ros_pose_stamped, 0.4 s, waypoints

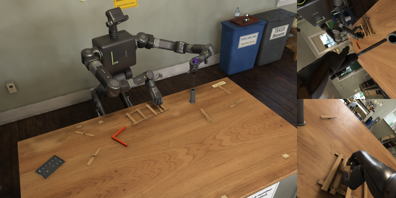R 401 110 806, 0 0 -100, 100 -4 0, 10, tips 18 29 106, 18 64 107, 7 44 74, -10 40 66, -21 39 60. L 535 342 1048, 73 -60 -34, 65 76 5, 0, tips 63 -97 79, 21 -39 86, 5 -32 75, -10 -29 68, -29 -45 75. Base. Camera 1680 -773 2001, -68 43 -59, 56 83 -5
right_pose: {position: {x: 0.4010, y: 0.1101, z: 0.8062}, orientation: {x: -0.722, y: -0.692, z: 0.003, w: 0.000}}
right_gripper: {position: 0.0101}
right_thumb: {thumb_x: 0.0177, thumb_y: 0.0290, thumb_z: 0.1061}
right_index: {index_x: 0.0178, index_y: 0.0644, index_z: 0.1072}
right_middle: {middle_x: 0.0067, middle_y: 0.0437, middle_z: 0.0738}
right_ring: {ring_x: -0.0099, ring_y: 0.0404, ring_z: 0.0658}
right_little: {little_x: -0.0212, little_y: 0.0388, little_z: 0.0596}
left_pose: {position: {x: 0.5347, y: 0.3418, z: 1.0481}, orientation: {x: 0.299, y: 0.763, z: -0.178, w: 0.545}}
left_gripper: {position: 0.0000}
left_thumb: {thumb_x: 0.0628, thumb_y: -0.0974, thumb_z: 0.0786}
left_index: {index_x: 0.0210, index_y: -0.0392, index_z: 0.0859}
left_middle: {middle_x: 0.0054, middle_y: -0.0316, middle_z: 0.0750}
left_ring: {ring_x: -0.0104, ring_y: -0.0291, ring_z: 0.0680}
left_little: {little_x: -0.0288, little_y: -0.0455, little_z: 0.0754}
base: {forward: 0.0000, left: 0.0000, turn_left: 0.000}

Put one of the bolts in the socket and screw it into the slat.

right_pose: {position: {x: 0.4005, y: 0.1089, z: 0.8066}, orientation: {x: -0.722, y: -0.692, z: 0.002, w: 0.000}}
right_thumb: {thumb_x: 0.0177, thumb_y: 0.0287, thumb_z: 0.1061}
right_index: {index_x: 0.0177, index_y: 0.0642, index_z: 0.1072}
right_middle: {middle_x: 0.0067, middle_y: 0.0437, middle_z: 0.0740}
right_ring: {ring_x: -0.0103, ring_y: 0.0404, ring_z: 0.0654}
right_little: {little_x: -0.0210, little_y: 0.0387, little_z: 0.0597}
left_pose: {position: {x: 0.5338, y: 0.3405, z: 1.0494}, orientation: {x: 0.299, y: 0.764, z: -0.177, w: 0.544}}
left_thumb: {thumb_x: 0.0642, thumb_y: -0.0960, thumb_z: 0.0798}
left_index: {index_x: 0.0211, index_y: -0.0388, index_z: 0.0820}
left_middle: {middle_x: 0.0054, middle_y: -0.0330, middle_z: 0.0705}
left_ring: {ring_x: -0.0108, ring_y: -0.0304, ring_z: 0.0645}
left_little: {little_x: -0.0289, little_y: -0.0451, little_z: 0.0740}
base: {forward: -0.0152, left: -0.0432, turn_left: 0.028}
